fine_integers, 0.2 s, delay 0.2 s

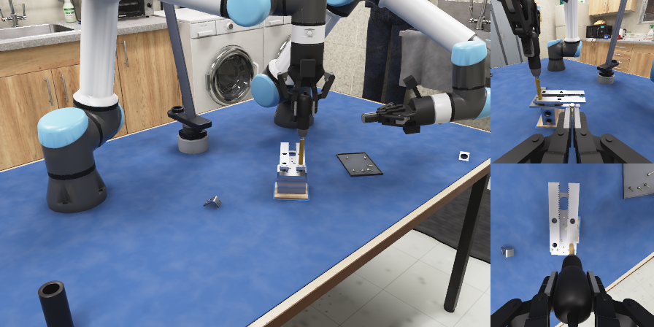R 453 18 252, 0 -1 -100, 71 71 0, 35. L 516 216 189, -71 -69 -15, -70 71 0, 2. Camera 1119 -760 592, -68 59 -44, 66 75 -1
45274,1762,25201,11985,28964,-95,3464,51607,21595,18856,6633,-16247,5733,202

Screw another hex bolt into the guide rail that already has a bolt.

45254,1754,24763,11978,28935,-32,2489,50764,20692,18769,6736,-16185,5787,110
